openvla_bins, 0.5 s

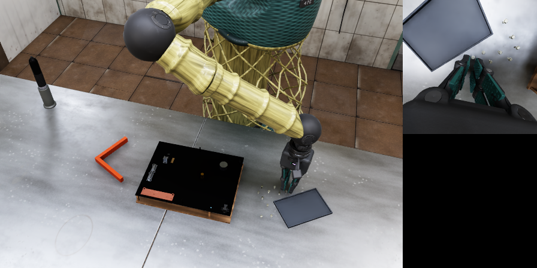R 275 152 1200, -2 71 70, -88 -34 32, 13. Base. Camera 1762, 0 -69 -73

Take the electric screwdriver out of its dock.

128 120 119 128 128 129 29 128 128 128
